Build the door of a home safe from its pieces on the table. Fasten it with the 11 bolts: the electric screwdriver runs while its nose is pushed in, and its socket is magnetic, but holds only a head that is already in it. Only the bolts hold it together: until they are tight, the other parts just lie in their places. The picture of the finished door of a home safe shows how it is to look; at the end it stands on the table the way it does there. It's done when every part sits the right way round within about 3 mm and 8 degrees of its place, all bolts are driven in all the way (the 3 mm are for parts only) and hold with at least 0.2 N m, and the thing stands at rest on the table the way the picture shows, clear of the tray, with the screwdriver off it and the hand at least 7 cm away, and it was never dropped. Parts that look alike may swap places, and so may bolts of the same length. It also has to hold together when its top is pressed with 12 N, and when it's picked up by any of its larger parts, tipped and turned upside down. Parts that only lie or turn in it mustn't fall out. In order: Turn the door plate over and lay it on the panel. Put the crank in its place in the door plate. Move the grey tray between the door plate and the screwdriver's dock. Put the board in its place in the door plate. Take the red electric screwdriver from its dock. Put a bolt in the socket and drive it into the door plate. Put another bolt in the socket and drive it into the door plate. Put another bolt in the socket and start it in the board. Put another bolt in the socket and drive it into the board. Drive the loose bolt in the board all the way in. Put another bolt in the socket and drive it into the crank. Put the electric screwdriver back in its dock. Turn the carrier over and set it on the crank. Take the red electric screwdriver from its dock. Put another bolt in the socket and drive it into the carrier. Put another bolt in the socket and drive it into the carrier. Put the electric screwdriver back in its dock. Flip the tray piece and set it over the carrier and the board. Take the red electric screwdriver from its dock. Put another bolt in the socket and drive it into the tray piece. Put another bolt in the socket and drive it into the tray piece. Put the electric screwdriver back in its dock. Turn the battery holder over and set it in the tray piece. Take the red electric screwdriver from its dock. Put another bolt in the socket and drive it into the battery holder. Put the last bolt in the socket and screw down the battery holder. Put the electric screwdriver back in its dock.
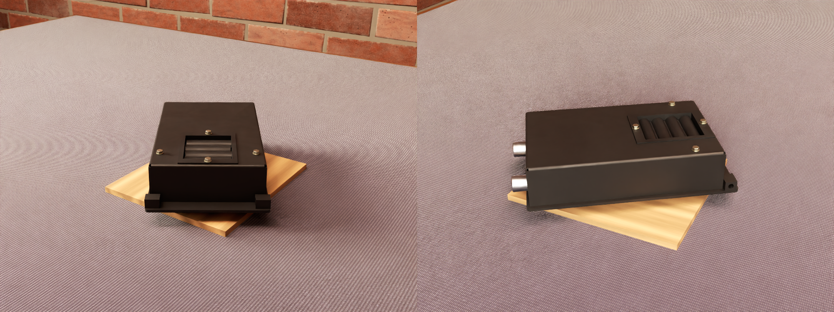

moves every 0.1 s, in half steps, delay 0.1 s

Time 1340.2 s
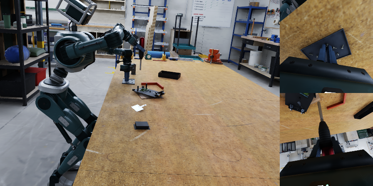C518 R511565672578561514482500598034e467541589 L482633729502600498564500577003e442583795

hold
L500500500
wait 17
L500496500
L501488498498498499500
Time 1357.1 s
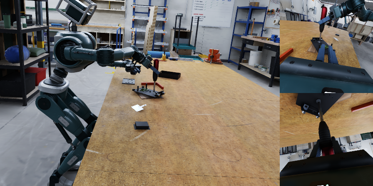C518 R535595646578561514482500598034e460561569 L502606692535504406406501465012e426609792

R500498500
hold
hold
hold
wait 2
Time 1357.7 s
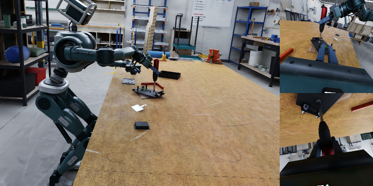C518 R535595646578561514482500598034e460561569 L502606692535504406406501465012e426609792

hold
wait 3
R499500502
R501500503
R501502503
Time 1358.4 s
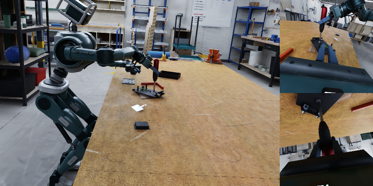C518 R535595646578561514482501598034e460561570 L502606692535504406406501465012e426609791

R499502502
R497502501
hold
R498502499
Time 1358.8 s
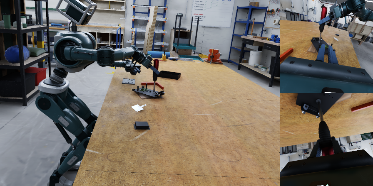C518 R535595646578561514482501598034e460561570 L502606692535504406406501465012e426609791

R499502497
hold
R501502498
R503502499
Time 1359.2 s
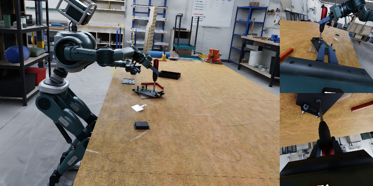C518 R535595646578561514482500598034e460561569 L502606692535504406406501465012e426609792

R503500502
hold
R501500503
hold
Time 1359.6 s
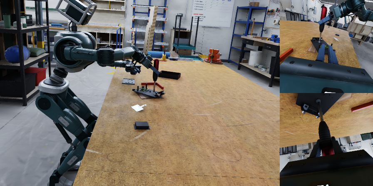C518 R535595646578561514482501598034e461561570 L502606692535504406406501465012e426609791

R500500500
R498500499
hold
hold
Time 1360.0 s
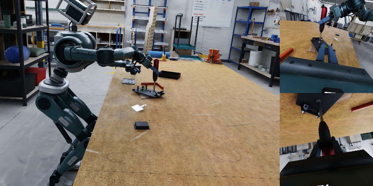C518 R535595646578561514482501598034e460561570 L502606692535504406406501465012e426609792

hold
Re502534501
hold
hold
hold
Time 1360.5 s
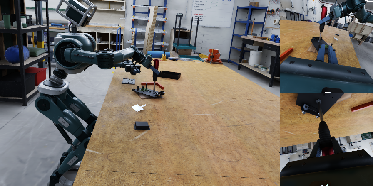C518 R535595646578561514482501598034e460565570 L502606692535504406406501465012e427610792

hold
R500502500
R500506500
R500508500
R500508500
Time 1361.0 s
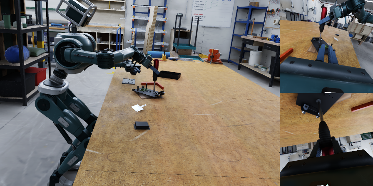C518 R535595646578561514482501598034e460565570 L502606692535504406406501465012e427610792

R500510500
hold
R500510500
hold
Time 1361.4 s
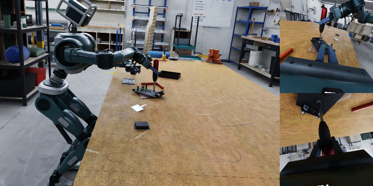C518 R535596646578561514482501598034e460566570 L502606692535504406406501465012e427610792

R500510500
R500510500
hold
R500512500
